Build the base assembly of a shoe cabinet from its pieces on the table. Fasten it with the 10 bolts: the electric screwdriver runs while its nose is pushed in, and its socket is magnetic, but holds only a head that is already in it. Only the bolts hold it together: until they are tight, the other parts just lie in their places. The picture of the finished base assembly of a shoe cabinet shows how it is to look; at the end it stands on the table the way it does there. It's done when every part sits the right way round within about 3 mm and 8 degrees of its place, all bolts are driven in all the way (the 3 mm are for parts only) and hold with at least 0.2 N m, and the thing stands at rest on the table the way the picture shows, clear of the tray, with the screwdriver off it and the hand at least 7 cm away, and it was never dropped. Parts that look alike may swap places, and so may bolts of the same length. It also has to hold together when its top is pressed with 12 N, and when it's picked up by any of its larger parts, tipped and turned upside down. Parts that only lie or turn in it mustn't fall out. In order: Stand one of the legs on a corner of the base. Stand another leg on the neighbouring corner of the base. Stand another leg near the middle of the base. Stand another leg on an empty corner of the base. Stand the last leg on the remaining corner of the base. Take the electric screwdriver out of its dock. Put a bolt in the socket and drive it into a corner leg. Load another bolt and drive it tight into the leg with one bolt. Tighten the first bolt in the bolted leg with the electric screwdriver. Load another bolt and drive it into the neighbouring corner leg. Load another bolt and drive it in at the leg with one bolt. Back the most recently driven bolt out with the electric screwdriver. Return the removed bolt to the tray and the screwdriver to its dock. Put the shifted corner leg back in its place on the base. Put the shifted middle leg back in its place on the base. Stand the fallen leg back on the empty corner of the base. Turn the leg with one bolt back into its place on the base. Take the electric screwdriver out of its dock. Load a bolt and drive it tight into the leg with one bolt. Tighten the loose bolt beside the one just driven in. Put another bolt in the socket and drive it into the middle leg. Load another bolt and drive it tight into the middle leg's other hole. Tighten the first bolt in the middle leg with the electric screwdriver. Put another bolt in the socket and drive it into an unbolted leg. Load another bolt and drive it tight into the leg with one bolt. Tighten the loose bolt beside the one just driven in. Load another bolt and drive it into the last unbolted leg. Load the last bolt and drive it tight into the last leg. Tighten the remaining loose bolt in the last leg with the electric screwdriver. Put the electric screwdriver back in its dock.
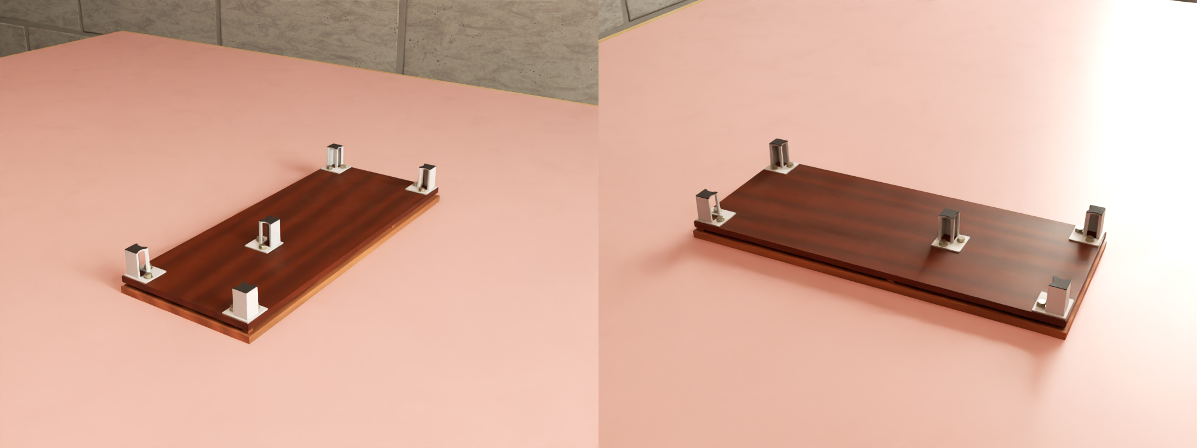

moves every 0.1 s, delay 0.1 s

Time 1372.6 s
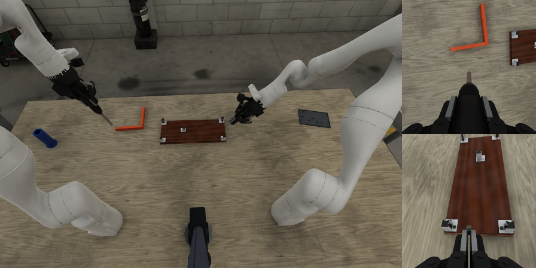C557 R531677385430569483486510598002e622561360 L400630374519598503598481493028e401523300

R472506495507494507500 L553499503503507496500
R482507497 L554500503503507496500
R490506498501499501500 L553500501503507496500
R496504500 L553499501503507496500
L552498502503507496500
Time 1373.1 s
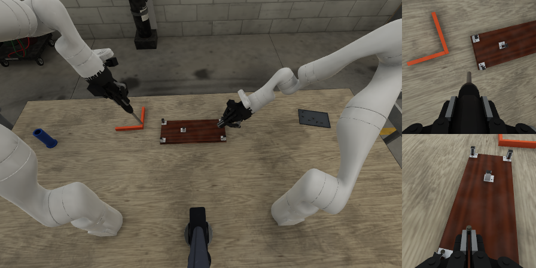C557 R520680383426565482477500597002e624571367 L432631375527596505594475478028e405523298

L553499502503507497500
L554500502503507497500e500502509
L555499502503507496500
L554499503503506496500
L555499503504507496500
